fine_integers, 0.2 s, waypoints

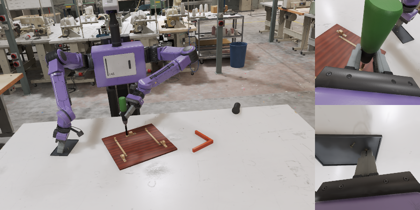R 566 -382 779, -4 -33 -94, 99 -12 0, 2. L 519 -27 902, 57 -67 -48, -76 -64 -1, 31. Base. Camera 1825 -63 1562, -89 15 -43, 20 98 -7
56550,-38205,77900,21594,19189,-3737,167,51903,-2700,90240,21656,-10123,12860,3074,0,0,0

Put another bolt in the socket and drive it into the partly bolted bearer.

56605,-38282,77687,21608,19202,-3768,15,51944,-2792,89773,21738,-10135,12757,0,-1,1,0
